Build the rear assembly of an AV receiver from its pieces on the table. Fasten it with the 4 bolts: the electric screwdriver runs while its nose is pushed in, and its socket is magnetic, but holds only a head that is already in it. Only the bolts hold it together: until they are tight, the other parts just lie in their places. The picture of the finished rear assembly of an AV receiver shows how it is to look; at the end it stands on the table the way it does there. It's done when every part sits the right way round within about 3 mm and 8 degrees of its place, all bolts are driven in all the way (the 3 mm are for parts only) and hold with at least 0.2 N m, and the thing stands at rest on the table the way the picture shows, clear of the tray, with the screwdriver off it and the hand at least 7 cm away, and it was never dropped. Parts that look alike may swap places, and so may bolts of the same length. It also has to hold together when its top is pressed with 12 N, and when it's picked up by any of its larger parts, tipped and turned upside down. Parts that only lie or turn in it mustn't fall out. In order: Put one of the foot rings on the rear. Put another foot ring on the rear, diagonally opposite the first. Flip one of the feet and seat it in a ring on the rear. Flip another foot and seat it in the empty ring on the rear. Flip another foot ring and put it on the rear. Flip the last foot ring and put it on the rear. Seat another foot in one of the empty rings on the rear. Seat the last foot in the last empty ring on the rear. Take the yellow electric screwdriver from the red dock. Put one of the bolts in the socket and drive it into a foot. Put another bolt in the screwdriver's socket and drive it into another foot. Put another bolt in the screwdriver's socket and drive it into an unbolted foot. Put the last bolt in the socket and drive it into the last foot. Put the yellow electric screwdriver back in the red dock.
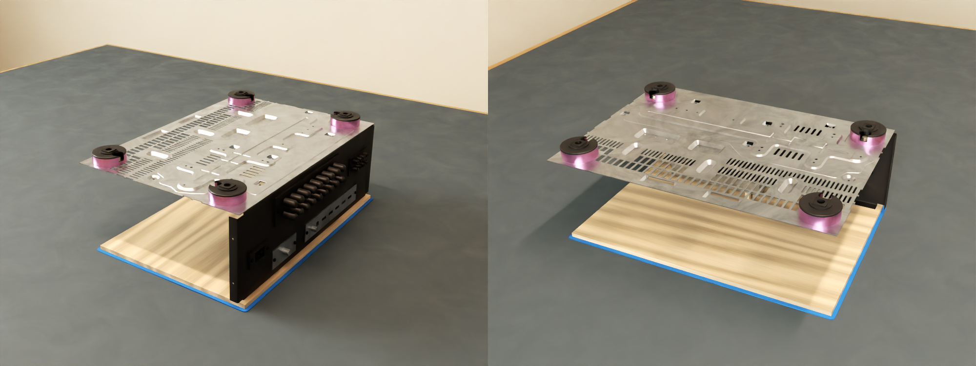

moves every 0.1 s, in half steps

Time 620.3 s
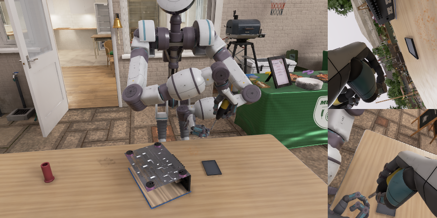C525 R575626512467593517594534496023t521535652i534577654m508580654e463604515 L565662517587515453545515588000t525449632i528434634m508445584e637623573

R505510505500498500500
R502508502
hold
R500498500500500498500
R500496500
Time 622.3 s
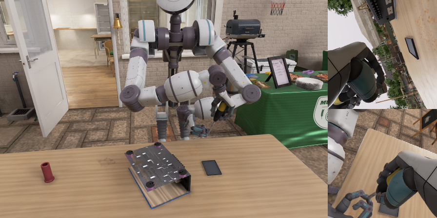C525 R572630514468593516594533497023t521535652i534577654m508580654e459605516 L565662517587515453545515588000t524449633i528435635m508445584e637623573

R500504502
Lt500497499
hold
Li500502499
hold
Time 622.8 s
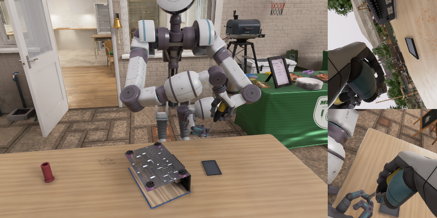C525 R572631514468593516594533497023t521535652i534577654m508580654e459606516 L565662517587515453545515588000t524449633i528435635m508445584e637623573

hold
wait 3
R500498498
hold
hold
R500500500
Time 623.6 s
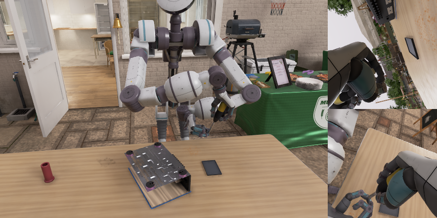C525 R572631514468593516594533497023t521535652i534577654m508580654e459606516 L565662517587515453545515588000t524449633i528435635m508445584e637623573

hold
hold
R500496500 Li500503499
hold
R500498500
R500500500
